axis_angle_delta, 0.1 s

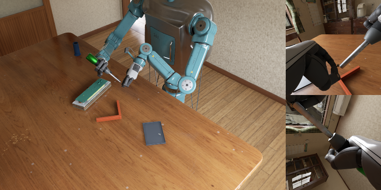R 623 13 245, 89 42 -18, -14 63 77, 0, tips 35 64 103, 20 38 67, 5 38 67. L 515 87 160, 52 -25 -82, -64 -74 -19, 0, tips 18 -39 106, 19 -51 108, 6 -45 62. Base. Camera 1180 998 1044, -51 -57 -64, -74 67 -1

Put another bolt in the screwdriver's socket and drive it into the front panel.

right position: 0.0 0.0 0.0; rotation: -0.47 0.88 0.07 0.3; thumb: -0.1 0.1 -0.1; index: 0.1 0.9 -1.0; middle: 0.0 0.8 -0.8
left position: -0.7 -0.5 -0.1; rotation: 0.63 -0.24 0.73 4.0; thumb: 0.0 -0.4 -0.3; index: 0.1 0.4 -0.2; middle: 0.0 0.1 0.0
base: 0.0 0.0 0.0
